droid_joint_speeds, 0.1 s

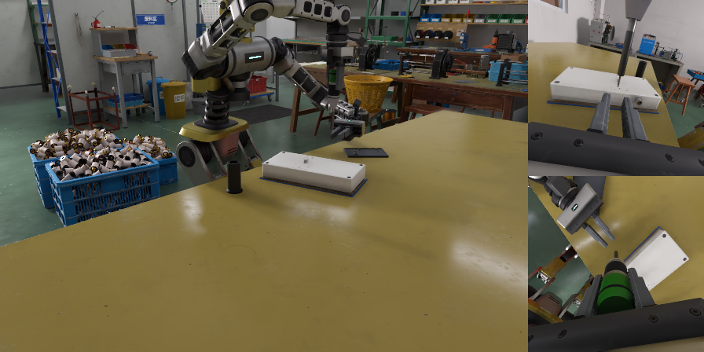R joints 127 10 -112 87 -52 80 6, 420 -1 273, 0 0 -100, 87 -49 0, 36. L joints 31 39 -49 90 -45 55 -93, 421 37 95, -3 -100 -9, -100 3 -4, 18. Torso joints 350. Base. Camera 976 -1280 490, -51 78 -36, 84 54 0

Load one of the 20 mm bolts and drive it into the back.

[0.17, 0.54, -0.02, 0.67, -0.05, -0.06, 0.10, 0.76, 0.35, 0.01, -0.05, -0.23, -0.33, 0.62, -0.56, 0.81, 0.000, 0.000, 0.000, 0.00]
